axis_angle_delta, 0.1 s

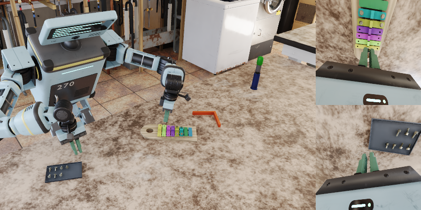R 513 -185 70, 11 12 -99, -11 -99 -13, 10. L 575 260 92, -8 -9 -99, 68 -73 1, 7. Base. Camera 1482 -535 915, -66 54 -53, 62 78 3

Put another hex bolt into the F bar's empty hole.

right position: -0.3 -2.6 -1.0; rotation: -0.29 0.42 -0.86 8.7; gripper: 1.0
left position: 0.0 2.8 -0.9; rotation: 0.61 -0.47 0.64 4.7; gripper: 0.0
base: 0.0 0.0 0.0
